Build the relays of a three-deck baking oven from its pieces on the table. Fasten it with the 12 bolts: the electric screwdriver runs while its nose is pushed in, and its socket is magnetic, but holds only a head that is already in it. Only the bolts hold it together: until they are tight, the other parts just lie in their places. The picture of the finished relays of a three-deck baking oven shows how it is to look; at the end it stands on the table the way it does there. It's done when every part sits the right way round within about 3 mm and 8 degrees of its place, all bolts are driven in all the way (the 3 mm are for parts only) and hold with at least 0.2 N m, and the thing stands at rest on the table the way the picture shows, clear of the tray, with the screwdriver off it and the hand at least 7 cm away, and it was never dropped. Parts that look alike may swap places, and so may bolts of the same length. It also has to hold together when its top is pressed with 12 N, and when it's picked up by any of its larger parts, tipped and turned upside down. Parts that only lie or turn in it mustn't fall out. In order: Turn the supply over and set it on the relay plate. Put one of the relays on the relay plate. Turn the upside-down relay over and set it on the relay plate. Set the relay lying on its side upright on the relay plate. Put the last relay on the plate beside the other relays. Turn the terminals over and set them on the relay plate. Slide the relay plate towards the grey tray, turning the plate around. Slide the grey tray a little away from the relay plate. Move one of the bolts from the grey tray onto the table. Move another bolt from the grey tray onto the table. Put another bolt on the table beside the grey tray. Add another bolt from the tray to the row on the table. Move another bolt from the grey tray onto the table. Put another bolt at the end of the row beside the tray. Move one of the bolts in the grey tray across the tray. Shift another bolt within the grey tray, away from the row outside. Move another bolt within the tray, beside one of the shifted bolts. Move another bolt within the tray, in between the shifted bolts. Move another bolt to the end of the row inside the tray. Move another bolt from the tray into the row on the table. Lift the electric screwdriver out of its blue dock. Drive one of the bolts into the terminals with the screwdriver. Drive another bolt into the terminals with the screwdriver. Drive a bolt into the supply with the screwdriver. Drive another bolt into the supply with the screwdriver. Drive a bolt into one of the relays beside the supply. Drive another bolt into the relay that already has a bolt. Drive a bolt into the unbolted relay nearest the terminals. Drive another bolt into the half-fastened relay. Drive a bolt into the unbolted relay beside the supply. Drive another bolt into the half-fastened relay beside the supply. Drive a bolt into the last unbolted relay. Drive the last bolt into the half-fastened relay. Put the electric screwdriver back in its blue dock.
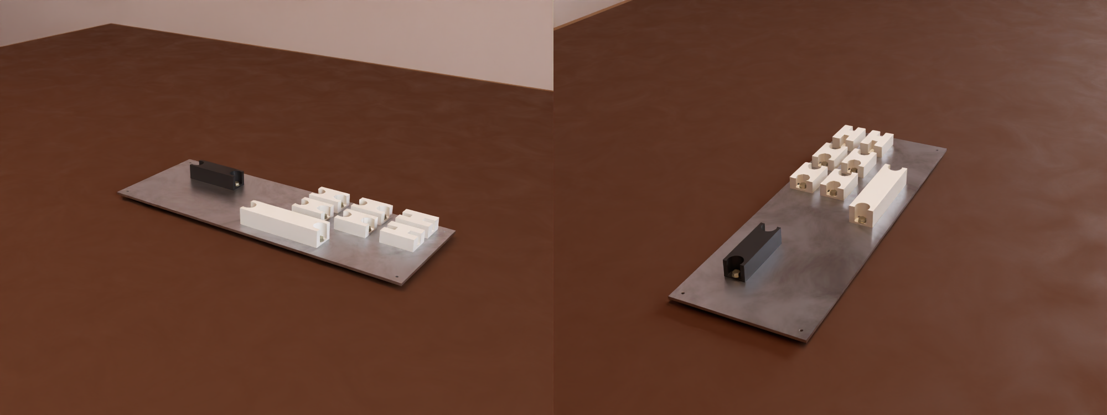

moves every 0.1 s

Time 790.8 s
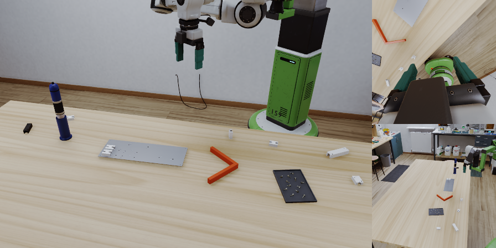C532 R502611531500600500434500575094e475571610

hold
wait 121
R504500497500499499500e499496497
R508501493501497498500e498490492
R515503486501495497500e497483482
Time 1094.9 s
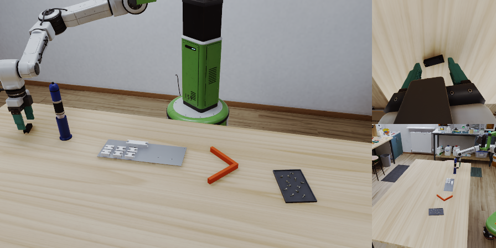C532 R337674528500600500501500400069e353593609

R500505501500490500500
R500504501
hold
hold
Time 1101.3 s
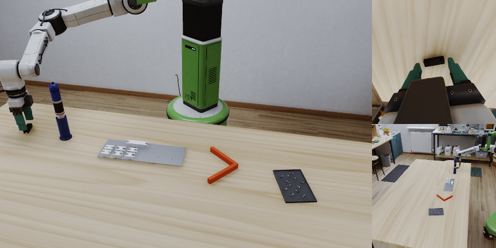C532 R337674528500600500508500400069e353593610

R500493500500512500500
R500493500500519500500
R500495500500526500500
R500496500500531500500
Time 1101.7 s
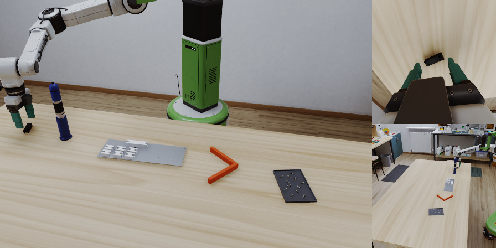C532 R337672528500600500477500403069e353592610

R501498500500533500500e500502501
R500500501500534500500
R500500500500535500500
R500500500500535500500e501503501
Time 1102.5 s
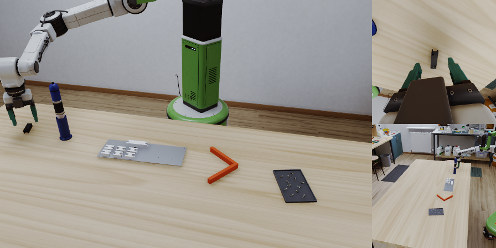C532 R337672528500600500405500468069e354595611

R500501500500534500500
R501501500500535500500e501505501
R500500500500535500500
R500500500500535500500
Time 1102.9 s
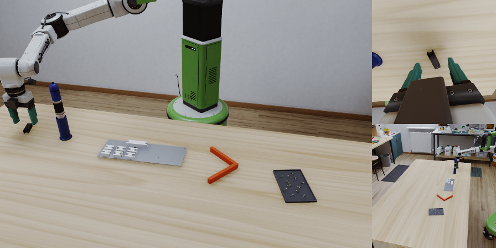C532 R337672528500600500402500519069e354598611

R500500500500535500500
R501501500500534500500e501504501
R500501501500534500500
R500500500500535500500
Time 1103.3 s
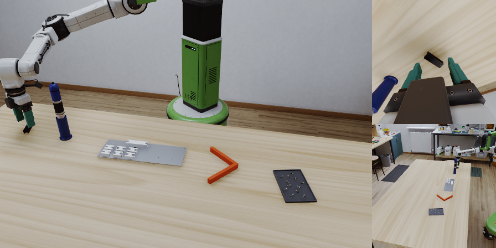C532 R337673528500600500423500564069e355600611

R500500500500535500500
R501501500500535500500e502505500
R500501501500533500500
R500502501500531500500
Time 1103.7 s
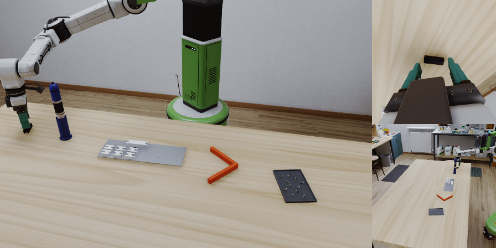C532 R337673528500600500463500593069e356603612

R500503500500526500500
R500503500500520500500
R500503500500513500500
R500504500500506500500
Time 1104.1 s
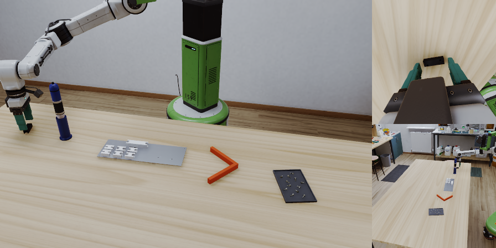C532 R337675528500600500489500599069e357606611

hold
hold
hold
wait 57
R500498500
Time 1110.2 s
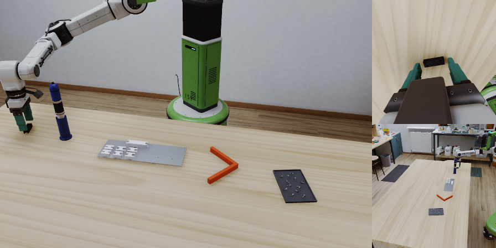C532 R337675528500600500489500599069e357607611

R500496500
R500494500500497500500e498493501
R500493500500492500500
R501493500500484500500
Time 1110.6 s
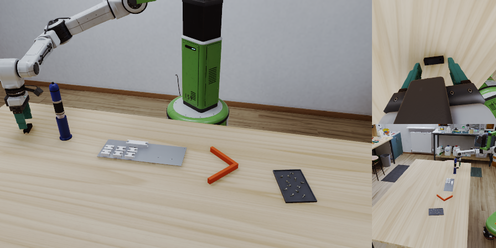C532 R337673528500600500481500598069e356604611

R501494500500478500500
R500496500500472500500
R500498500500468500500e497491500
R501500500500466500500
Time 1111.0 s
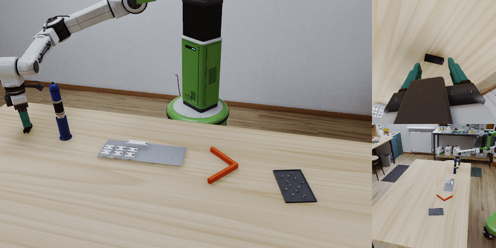C532 R337672528500600500442500582069e355602612

R501500500500465500500
R500500500500465500500
R500500500500465500500e498493500
R500501500500466500500
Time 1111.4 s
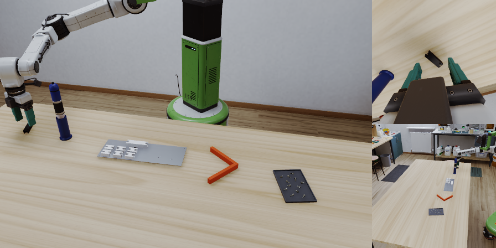C532 R337672528500600500409500542069e355599611

R500500500500466500500
R500500500500465500500e498493499
R500501500500465500500
R500501500500465500500
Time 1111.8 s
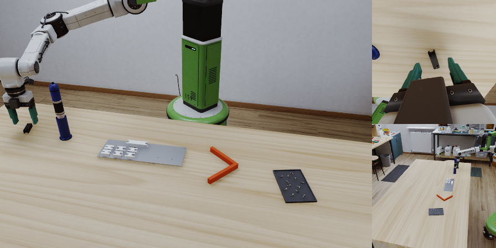C532 R337672528500600500400500493069e354597611

R500500500500465500500
R500500500500465500500e499493499
R500501500500466500500
R500500500500466500500
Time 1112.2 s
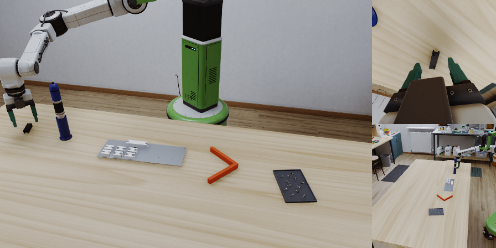C532 R337673528500600500416500445069e354595610

R500501501500465500500
R500500501500465500500e499494499
R500501500500465500500
R500500500500465500500
